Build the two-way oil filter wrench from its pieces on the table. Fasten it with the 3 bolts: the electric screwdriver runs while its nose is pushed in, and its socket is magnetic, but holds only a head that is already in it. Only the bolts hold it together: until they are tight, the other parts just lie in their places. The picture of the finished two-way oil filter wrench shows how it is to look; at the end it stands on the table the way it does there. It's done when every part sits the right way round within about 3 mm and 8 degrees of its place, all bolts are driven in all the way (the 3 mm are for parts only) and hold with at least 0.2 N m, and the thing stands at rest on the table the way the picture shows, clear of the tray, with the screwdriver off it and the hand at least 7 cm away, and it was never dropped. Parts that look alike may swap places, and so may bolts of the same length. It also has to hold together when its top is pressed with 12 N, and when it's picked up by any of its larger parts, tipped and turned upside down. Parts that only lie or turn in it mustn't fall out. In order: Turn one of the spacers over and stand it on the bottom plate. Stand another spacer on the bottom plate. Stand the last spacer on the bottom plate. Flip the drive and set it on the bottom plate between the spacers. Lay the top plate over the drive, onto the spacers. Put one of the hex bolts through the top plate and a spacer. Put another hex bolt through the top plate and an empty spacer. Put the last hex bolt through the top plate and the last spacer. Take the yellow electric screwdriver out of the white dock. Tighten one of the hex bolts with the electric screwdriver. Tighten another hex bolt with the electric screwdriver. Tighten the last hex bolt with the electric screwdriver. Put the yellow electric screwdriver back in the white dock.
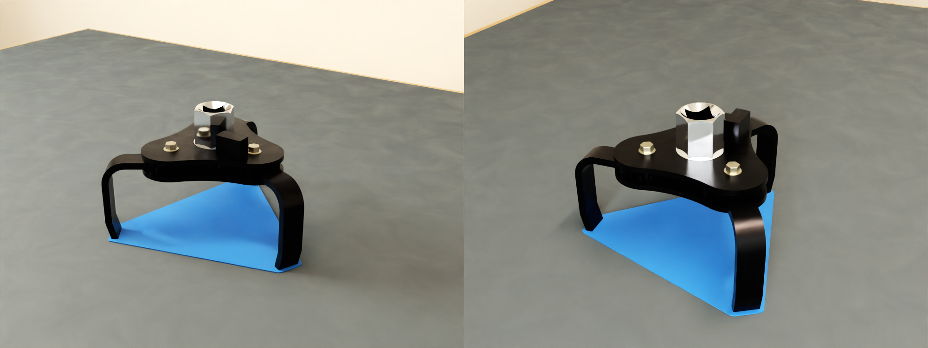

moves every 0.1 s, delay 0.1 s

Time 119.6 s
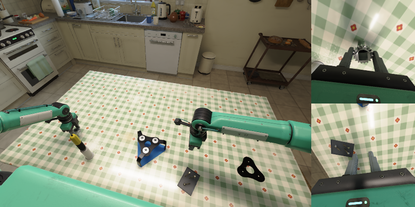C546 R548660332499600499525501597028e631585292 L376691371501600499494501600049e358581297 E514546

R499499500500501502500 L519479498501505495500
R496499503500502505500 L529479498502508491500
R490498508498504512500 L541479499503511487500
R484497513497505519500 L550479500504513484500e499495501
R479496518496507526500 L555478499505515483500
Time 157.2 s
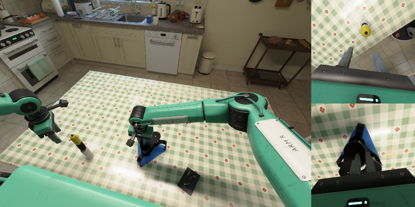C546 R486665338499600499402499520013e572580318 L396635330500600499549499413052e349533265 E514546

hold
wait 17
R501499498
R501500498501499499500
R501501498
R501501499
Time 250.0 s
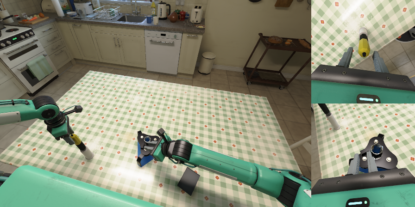C546 R494661333433563539551500586019e618623277 L404650335500600499543499410052e347552276 E514546

R546493498489499481500 L503522500
R555500498487499477500 L501517499
R561504498485500476500 L501511499501501500460
R563505497485500475500 L500505499501500500460
R564505497485500475500e511464514 L501501499500500501460
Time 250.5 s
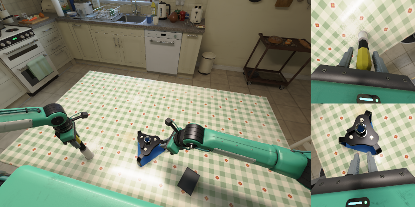C546 R520659333461589523550500586019e628603285 L405659336500600500542500409030e348558278 E514546

R561504498485500476500
R556503498486500478500 L500500499500500500500
R542502497489499482500
R528501498493499488500
R514501498496500494500
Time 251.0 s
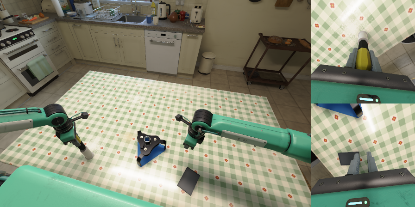C546 R546660332496600501550501587019e630592289 L405659336500600500542499409028e348558279 E514546

R506500499
R502500499500500499500
hold
hold
hold
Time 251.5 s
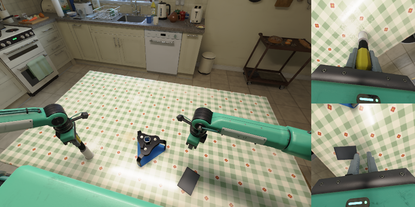C546 R548660332499600499550501587019e630591290 L405659336500600500542499409028e348558279 E514546

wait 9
L500499499
L500496499
L500490499
L501479499
L502468499
L502462499
L501461499
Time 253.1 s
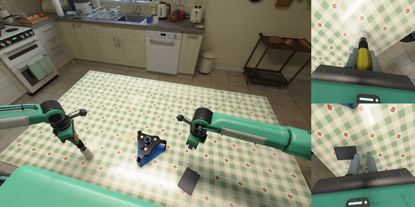C546 R549660332499600499550501587019e631591289 L405650336500600500543500409028e347551276 E514546

L500462499
L500464499
L500473498
L502482499
L501491499
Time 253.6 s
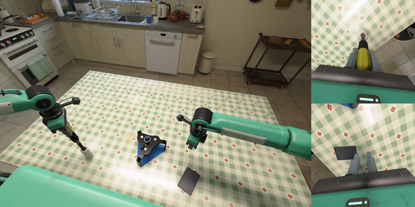C546 R548660332499600499550501587019e631591290 L405634336500600500543500409028e347544272 E514546

hold
hold
L501498498
hold
hold
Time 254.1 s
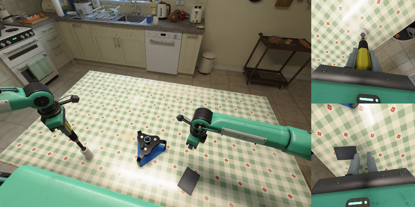C546 R548660332499600499550501587019e631591290 L405633336500600500542500409028e347543271 E514546

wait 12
L503498500500501500500
L508497501500504500500
L518496503501509500500
L529495506501515500500
L540495509500520500500
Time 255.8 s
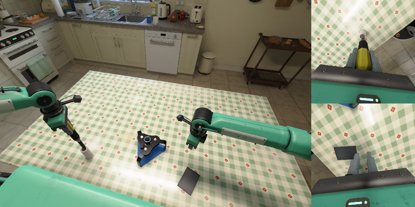C546 R549660332499600499550501587019e631591290 L408633337500600500537500407028e347547273 E514546

L547494512500524500500
L551494512500526500500e518565541
L552495511500527500500
L553495508500528499500
L553495505500528499500
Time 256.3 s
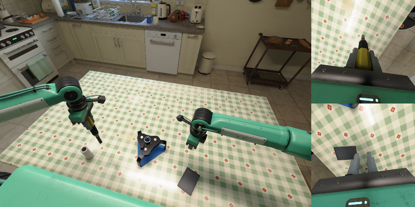C546 R548661332499600499550501587019e631592289 L434631344500600499490499401028e358582296 E514546

L553494501501528499500
L554494497501527499500
L554495491500527500500e539518541
L553495487500527500500e537501542
L552495485500527499500e536494540
